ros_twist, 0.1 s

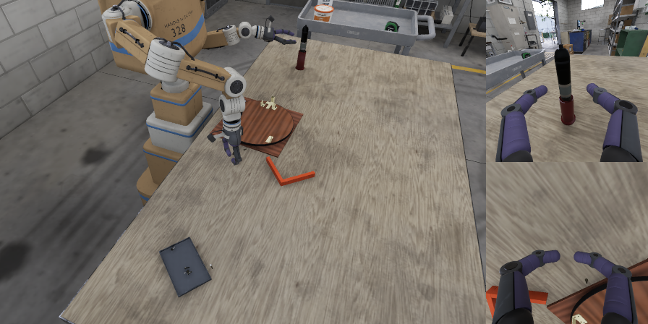R 434 -348 25, -1 -5 -100, -73 68 -3, 19, tips 0 -18 130, 0 18 130. L 441 409 165, 92 37 -16, 37 -93 -3, 64, tips 0 40 146, 0 -40 146. Base. Camera 758 -1078 824, -25 65 -71, 93 36 1

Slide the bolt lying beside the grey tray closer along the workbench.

right_twist: {linear: {x: 0.053, y: 0.005, z: 0.007}, angular: {x: 0.25, y: -0.05, z: -1.66}}
right_gripper: {position: 0.019}
right_thumb: {thumb_x: 0.000, thumb_y: 0.000, thumb_z: 0.000}
right_index: {index_x: 0.000, index_y: 0.000, index_z: 0.000}
left_twist: {linear: {x: -0.044, y: -0.039, z: 0.010}, angular: {x: 0.73, y: -0.39, z: -0.75}}
left_gripper: {position: 0.064}
left_thumb: {thumb_x: 0.000, thumb_y: 0.000, thumb_z: 0.000}
left_index: {index_x: 0.000, index_y: 0.000, index_z: 0.000}
cmd_vel: {linear: {x: 0.000, y: 0.000}, angular: {z: 0.00}}
